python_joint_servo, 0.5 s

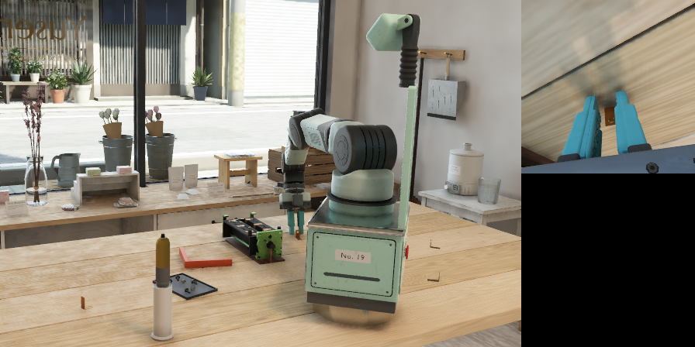R joints 57 85 -19 42 20 76 173, 255 -549 18, -15 31 -94, -90 -43 1, 19. Camera -153 1513 623, 25 -95 -20, -97 -26 3
arm.servo_j([1.003, 1.476, -0.327, 0.729, 0.342, 1.326, 3.025])
arm.gripper.move(0.019)

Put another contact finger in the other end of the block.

arm.servo_j([1.003, 1.474, -0.328, 0.731, 0.342, 1.326, 3.023])
arm.gripper.move(0.011)
